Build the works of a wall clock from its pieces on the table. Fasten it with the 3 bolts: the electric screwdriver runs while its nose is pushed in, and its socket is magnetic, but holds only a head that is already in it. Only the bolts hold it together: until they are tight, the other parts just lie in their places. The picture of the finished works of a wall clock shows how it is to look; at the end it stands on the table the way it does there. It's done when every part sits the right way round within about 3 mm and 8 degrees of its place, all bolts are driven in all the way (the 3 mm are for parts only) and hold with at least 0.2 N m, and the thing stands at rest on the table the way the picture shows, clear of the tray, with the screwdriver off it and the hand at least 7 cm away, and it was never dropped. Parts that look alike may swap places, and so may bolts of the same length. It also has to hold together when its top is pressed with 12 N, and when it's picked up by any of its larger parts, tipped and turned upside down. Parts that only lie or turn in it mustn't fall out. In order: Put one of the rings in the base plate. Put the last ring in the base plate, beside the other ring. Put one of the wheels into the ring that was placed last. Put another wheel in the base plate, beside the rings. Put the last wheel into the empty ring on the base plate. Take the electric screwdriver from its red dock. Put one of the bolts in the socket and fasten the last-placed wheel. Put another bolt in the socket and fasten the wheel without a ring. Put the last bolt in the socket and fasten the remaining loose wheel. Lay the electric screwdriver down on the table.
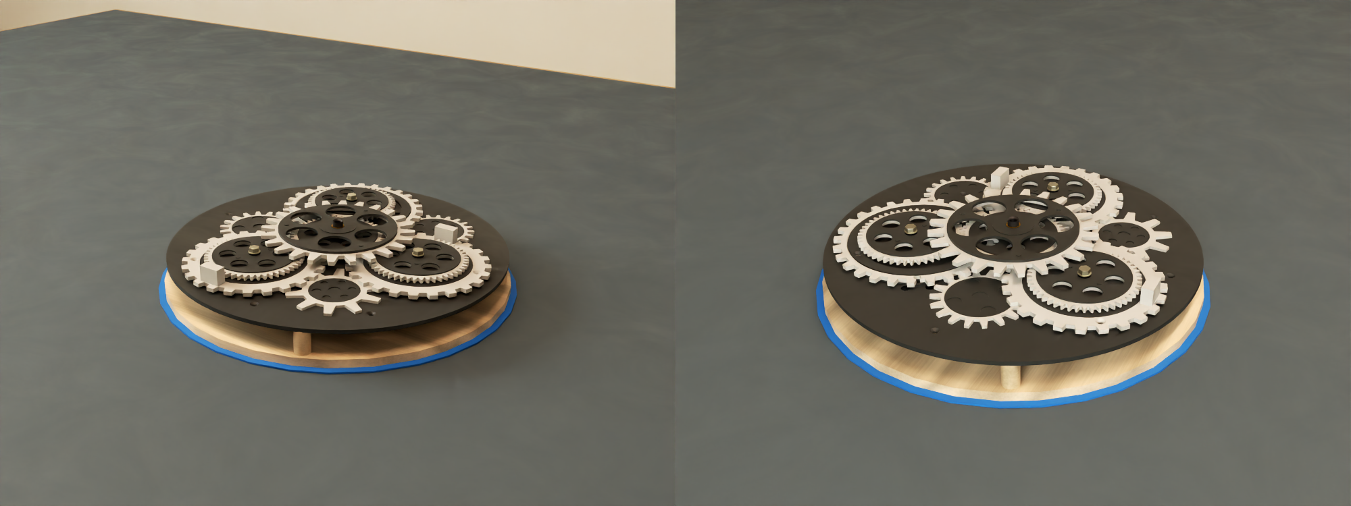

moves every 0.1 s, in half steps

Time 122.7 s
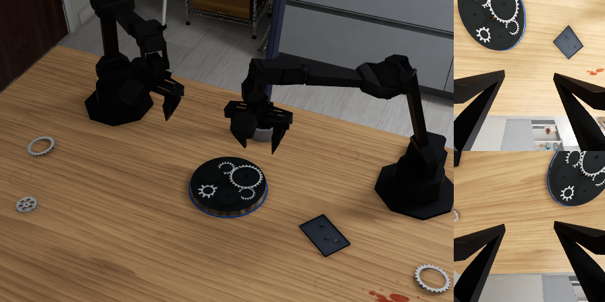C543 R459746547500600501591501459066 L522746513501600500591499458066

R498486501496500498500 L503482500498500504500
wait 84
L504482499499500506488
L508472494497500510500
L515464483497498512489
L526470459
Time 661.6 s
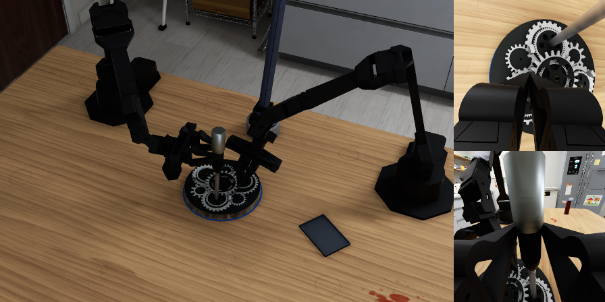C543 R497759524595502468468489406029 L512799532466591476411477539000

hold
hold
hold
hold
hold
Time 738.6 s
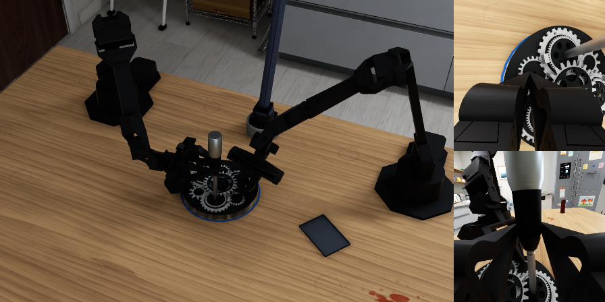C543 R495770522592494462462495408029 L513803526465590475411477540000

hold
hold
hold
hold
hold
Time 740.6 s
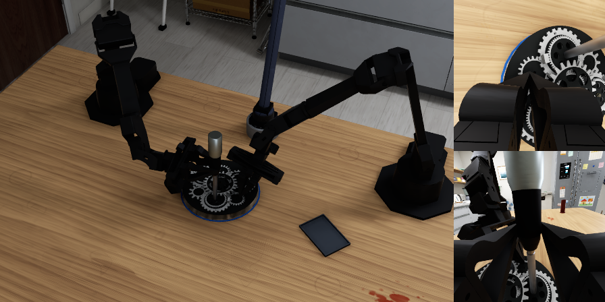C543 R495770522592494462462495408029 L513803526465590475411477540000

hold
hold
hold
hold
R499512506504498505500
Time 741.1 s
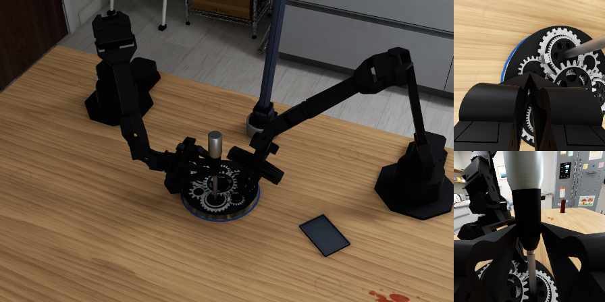C543 R495770522592494462462495408029 L513803526465590475411477540000

R502490503500498503500
R503474500497500500500
R504462499494500499500
R506452498493500498500
R505448496
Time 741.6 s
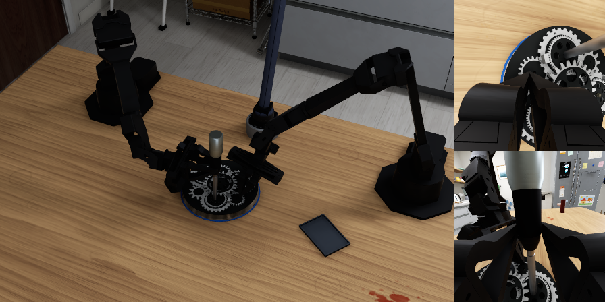C543 R495769522592495462462495408029 L513803526465590475411477540000

R505444496492500496500
R505442496
R505438496
R505436496
R505434496
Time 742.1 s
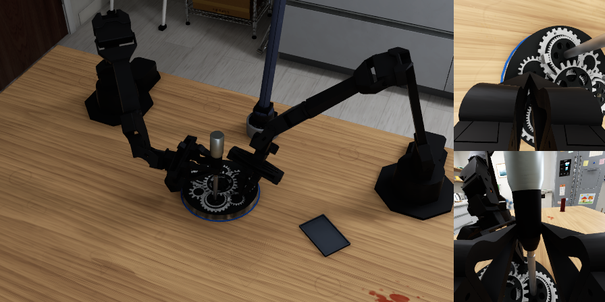C543 R495769522592497462462496408029 L513803526465590475411477540000

R503432498
R503430498
R504428499
R503426500
R503424500
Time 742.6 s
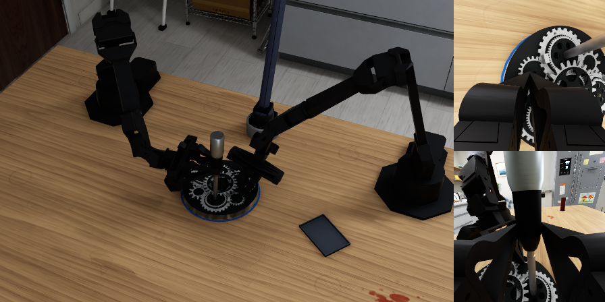C543 R495769521592497462462496408029 L513803526465590475411477540000

R503422500
R503420500
R503418500
R503416500
R503414500
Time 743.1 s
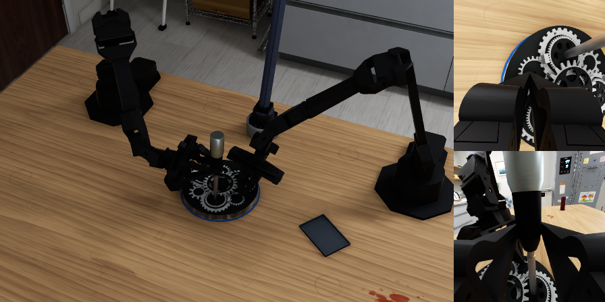C543 R495769521592498462462496408029 L513803526465590475411477540000

R503412500
R503410500
R503408500
hold
R502406499486500488500
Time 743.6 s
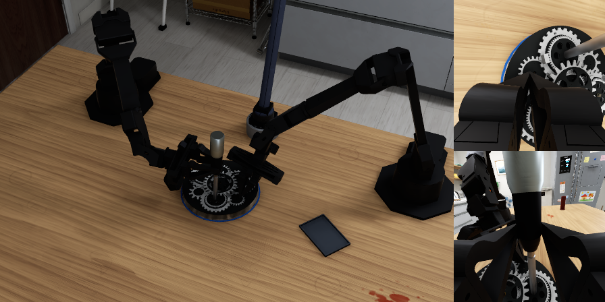C543 R495769522592499462462496408029 L513803526465590475411477540000

R502404499
R502404499
R502402499
R502400499
R502398499
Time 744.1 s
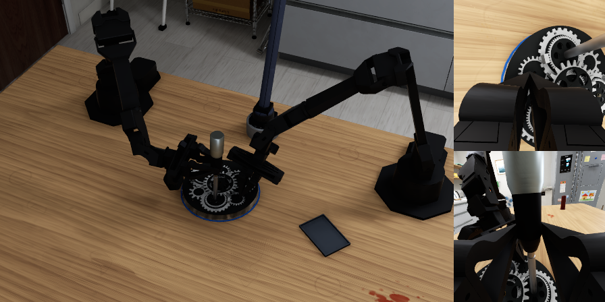C543 R495768522593500462462496407029 L513803525465590475411477540000

R502396499484500487500
R502394499
R503392500
R503390500
R501386502
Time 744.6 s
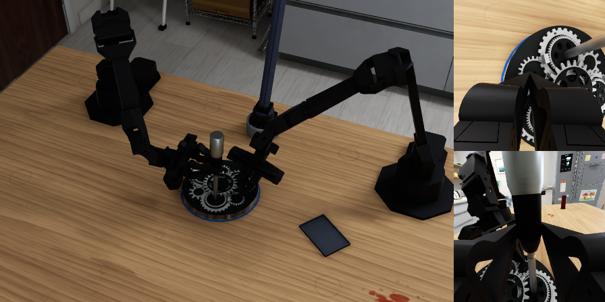C543 R495768522593500463463497407029 L513803525465590475411477540000

hold
R501386502
hold
R501386502
hold
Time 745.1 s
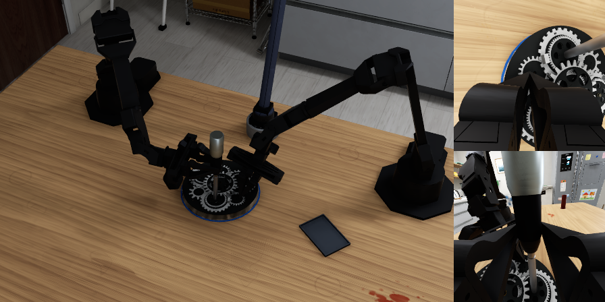C543 R495768522593501463463497407029 L513803525465590475411477540000

hold
hold
hold
hold
hold
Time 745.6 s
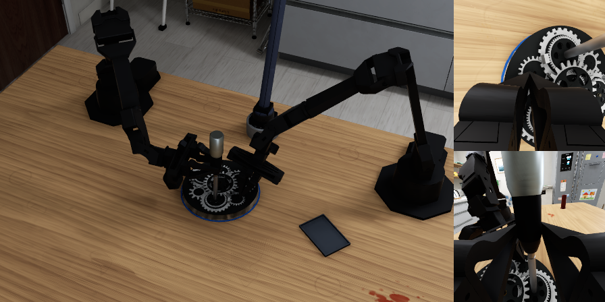C543 R495768522593501463463497407029 L513803525465590475411477540000

hold
hold
hold
hold
hold
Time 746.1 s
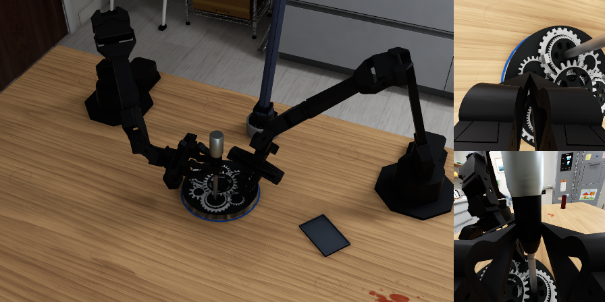C543 R495768522593501463463496407029 L513803525465590475411477540000

hold
hold
hold
hold
hold
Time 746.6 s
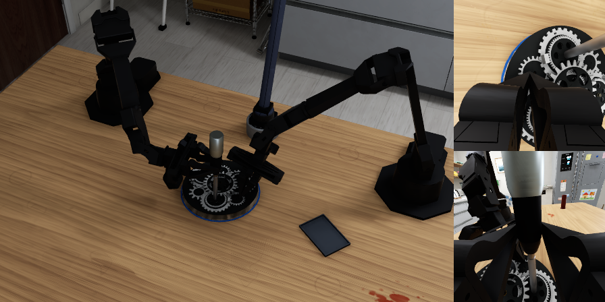C543 R495768522593501463463496407029 L513803525465590475411477540000

hold
hold
hold
hold
hold
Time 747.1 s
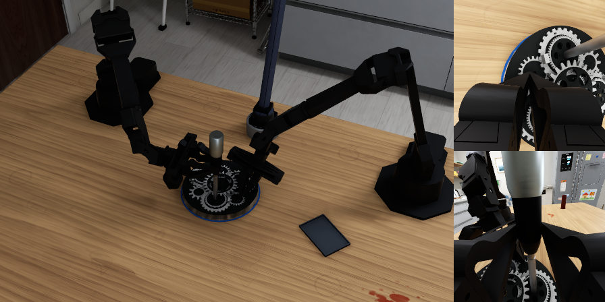C543 R495768522593501463463496407029 L513803525465590475411477540000

hold
hold
hold
hold
hold
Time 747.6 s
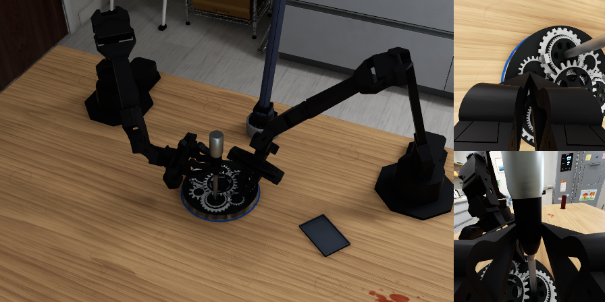C543 R495767522593501463463496407029 L513803525465591475411477540000

hold
hold
hold
hold
hold
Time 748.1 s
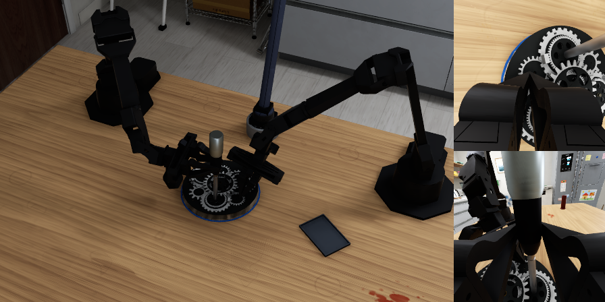C543 R495767522593501463463496407029 L513803525465591475411477540000

hold
hold
hold
hold
hold
